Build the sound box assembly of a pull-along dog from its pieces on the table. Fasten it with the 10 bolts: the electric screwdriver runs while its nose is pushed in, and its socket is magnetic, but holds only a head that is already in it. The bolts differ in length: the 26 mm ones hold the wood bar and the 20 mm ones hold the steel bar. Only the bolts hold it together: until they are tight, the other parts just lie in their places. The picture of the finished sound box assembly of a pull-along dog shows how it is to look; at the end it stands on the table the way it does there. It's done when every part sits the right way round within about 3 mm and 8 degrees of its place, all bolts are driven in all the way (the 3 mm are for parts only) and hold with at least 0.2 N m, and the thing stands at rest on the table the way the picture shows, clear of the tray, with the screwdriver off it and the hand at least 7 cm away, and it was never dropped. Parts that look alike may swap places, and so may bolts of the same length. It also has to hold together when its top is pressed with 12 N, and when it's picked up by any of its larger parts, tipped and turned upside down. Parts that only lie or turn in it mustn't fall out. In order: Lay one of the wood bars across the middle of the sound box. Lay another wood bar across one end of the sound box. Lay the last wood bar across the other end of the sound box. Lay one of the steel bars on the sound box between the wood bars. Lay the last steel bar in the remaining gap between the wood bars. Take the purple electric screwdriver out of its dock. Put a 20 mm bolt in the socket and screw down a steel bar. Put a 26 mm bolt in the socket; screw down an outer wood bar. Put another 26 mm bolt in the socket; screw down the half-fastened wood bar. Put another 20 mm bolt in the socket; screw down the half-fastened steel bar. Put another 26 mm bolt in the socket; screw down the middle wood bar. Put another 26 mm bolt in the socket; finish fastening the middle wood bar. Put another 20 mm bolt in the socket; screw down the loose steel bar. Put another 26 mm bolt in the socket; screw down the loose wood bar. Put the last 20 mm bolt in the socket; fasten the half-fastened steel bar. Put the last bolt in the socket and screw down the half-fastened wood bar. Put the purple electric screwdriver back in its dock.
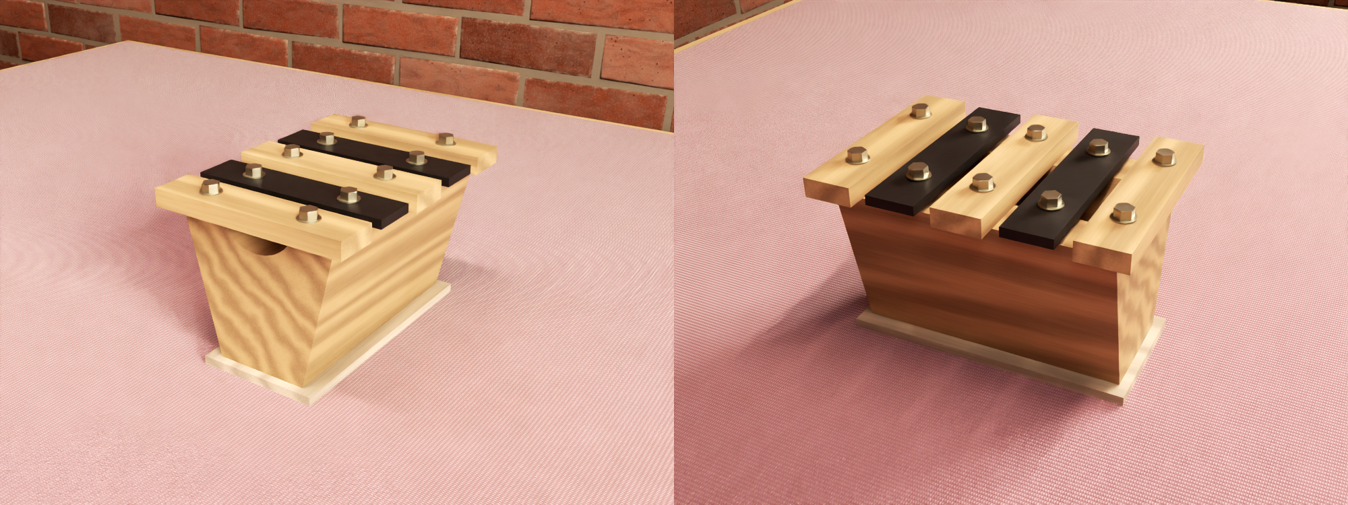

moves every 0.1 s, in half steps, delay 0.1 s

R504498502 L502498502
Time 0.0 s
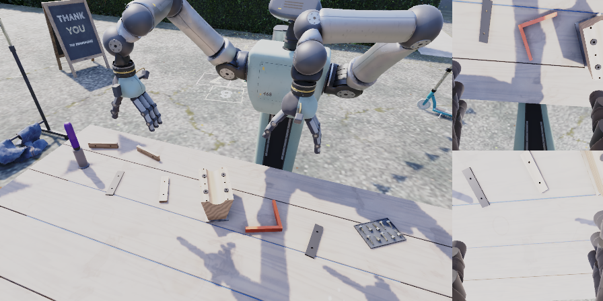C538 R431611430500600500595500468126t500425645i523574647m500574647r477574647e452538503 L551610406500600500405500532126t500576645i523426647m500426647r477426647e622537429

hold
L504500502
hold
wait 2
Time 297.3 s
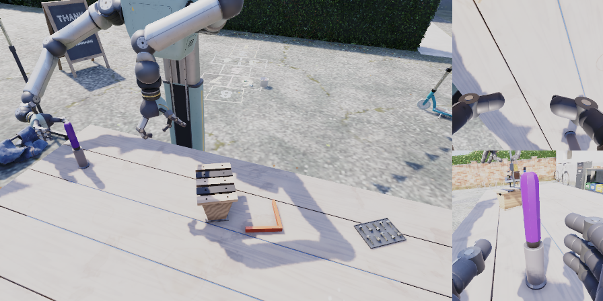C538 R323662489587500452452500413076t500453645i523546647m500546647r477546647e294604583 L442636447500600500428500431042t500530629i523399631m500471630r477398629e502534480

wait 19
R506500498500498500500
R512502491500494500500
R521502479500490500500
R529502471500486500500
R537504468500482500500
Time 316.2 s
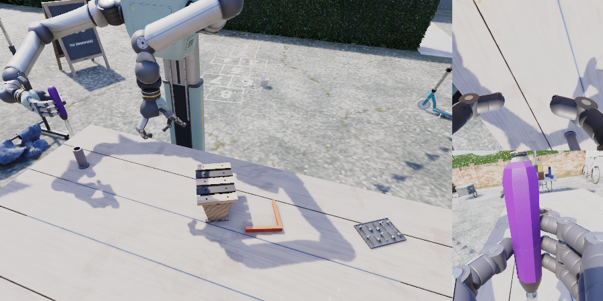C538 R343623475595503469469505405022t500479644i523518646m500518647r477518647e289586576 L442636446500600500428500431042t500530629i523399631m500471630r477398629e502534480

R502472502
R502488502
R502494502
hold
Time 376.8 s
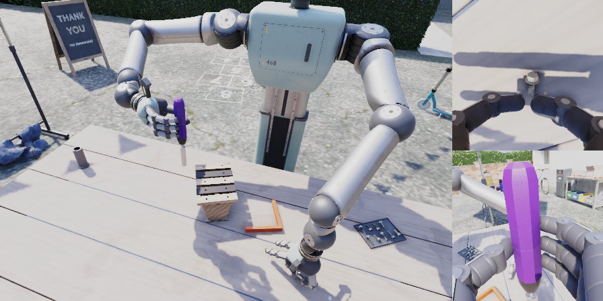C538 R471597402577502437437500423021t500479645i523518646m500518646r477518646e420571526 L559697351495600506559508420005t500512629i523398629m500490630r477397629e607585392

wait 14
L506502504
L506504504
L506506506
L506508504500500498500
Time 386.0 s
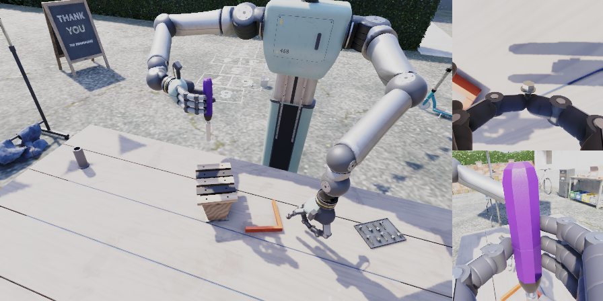C538 R487596434577502436436499423021t500479645i523518646m500518646r477518646e437572557 L576685383495600506559508420000t500508628i523423645m500492631r477422645e627578420

hold
hold
hold
hold
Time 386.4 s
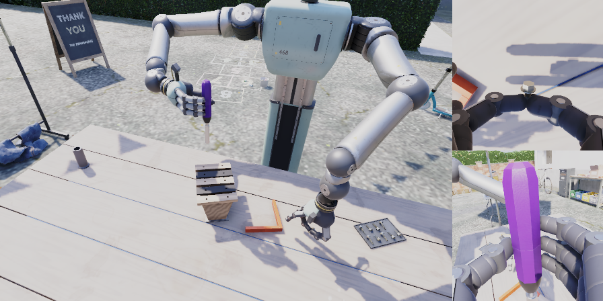C538 R487597433577502437437500423021t500479645i523518646m500518646r477518646e436571557 L575686381496600507559508420000t500508628i523423645m500492631r477422645e628577420

hold
hold
hold
hold
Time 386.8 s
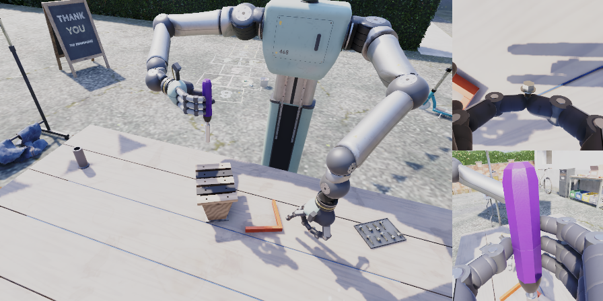C538 R487597433577502437437500423021t500479645i523518646m500518646r477518646e436571557 L575685382496600507559508420000t500508628i523423645m500492631r477422645e628577420

hold
Lm500528476
hold
hold
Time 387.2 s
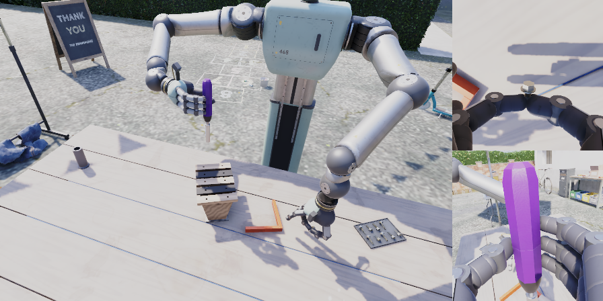C538 R487597433577502437437500423021t500479645i523518646m500518646r477518646e436571557 L575685382495600506559508420000t500508628i523423645m500492631r477422645e628577420

hold
hold
hold
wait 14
R510500500 L504498504498492504500
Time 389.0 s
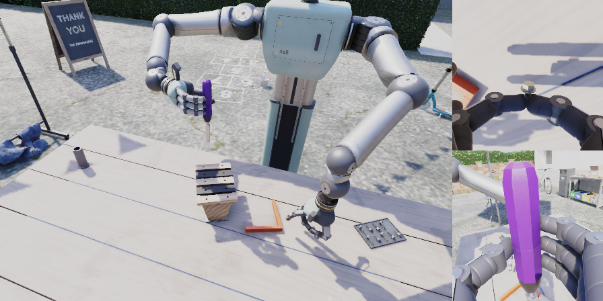C538 R487597433577502437437500423021t500479645i523518646m500518646r477518646e436571557 L575685382495600507559508420000t500508628i523423645m500492631r477422645e628577420

R518502497 L504496506496482508500
R532504493500502500500 L506494510495470512500
R543508488 L505490514495458518500
R553512484500502500500 L505490516495448524500
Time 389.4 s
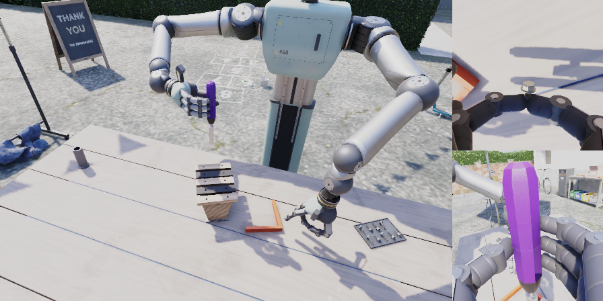C538 R491598432577502436436500423021t500479645i523518646m500518646r477518646e436572556 L575685383488599502571510431000t500508628i523423645m500492631r477422645e636578420

R561512485500504500500 L503492516495444528500
R567514483500504500500 L503490518497442530500
R569514481500504500500 L501486518501444530500
R571516481500504500500 L501488518505446532500e573520529
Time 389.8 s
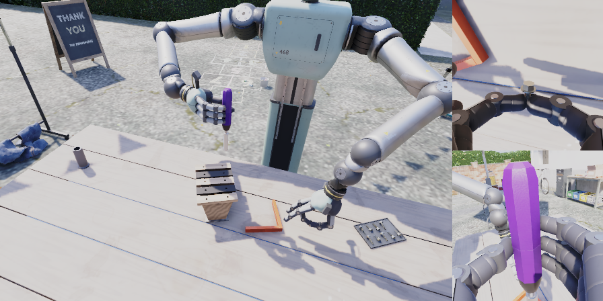C538 R504602427575502434434500425021t500479645i523518646m500518646r477518646e437577551 L575683386470595490590525465000t500508628i523423645m500492631r477422645e655583424

R569518483500504502500 L501490516504446534500
R569518483500504502500 L503490516506448536500
R569516483500504500500e512534456 L503490516510450536500
R571518483500504500500 L503490516512452539500
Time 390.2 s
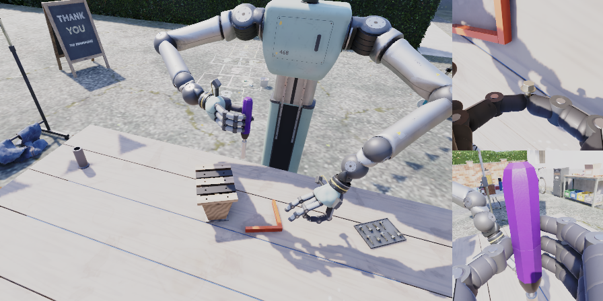C538 R519606423573502432432500427021t500479645i523518646m500518646r477518646e438586544 L575680389453586479587549504000t500508628i523423645m500492631r477422645e671588431

R571518483500504500500 L501490516512454541500
R571520481500504500500 L501494518516454541500
R571520479500504500500 L501492518518456543500
R567520481500504500500e526540449 L501492518518460545500
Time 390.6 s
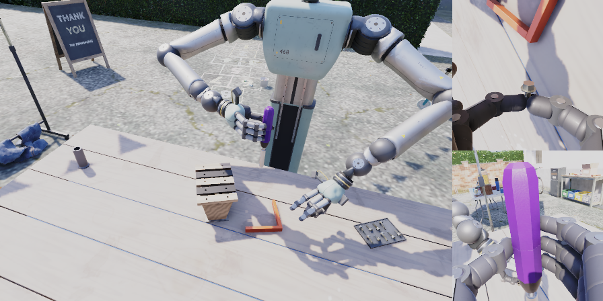C538 R534611418571502430430500429021t500479645i523518646m500518646r477518646e442594534 L575678392439573469562569539000t500508628i523423645m500492631r477422645e682593440

R563518483500504500500 L501492518520462545500
R563516485500504500500 L499492518522464547500
R567518485500504500500 L499492518524466549500e515524531
R569518481 L499492520526470549500
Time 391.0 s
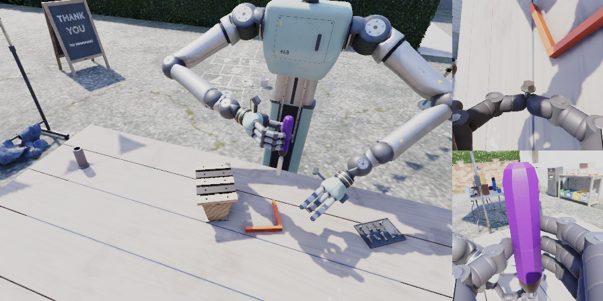C538 R549615414569502428428500431021t500479645i523518646m500518646r477518646e448603524 L574677396427555460521574563000t500508629i523423645m500492631r477422645e689598449

R565516479498504500500 L499490518526472549500
R563516479e544536454 L499492518528474551500
R563516481500504500500 L497492518528476551500m500528475
R553516484 L497492518530480551500
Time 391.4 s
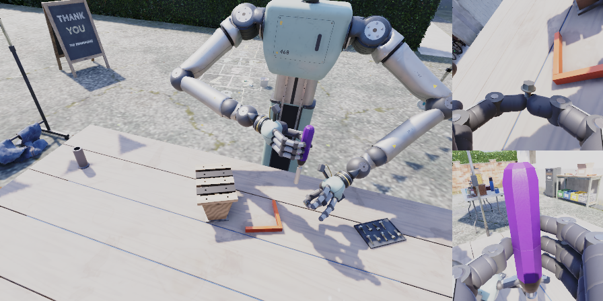C538 R563620408568502426426499432021t500479645i523518646m500518646r477518646e457612515 L574674399419535453481559578000t500508629i523423645m500492631r477422645e691604456

R542518490500502500500 L497492516530484553500
R530518493500502500500 L497492516530486553500
R518516497 L497492516530488551500e479540525
R510512500 L497494514526492547500
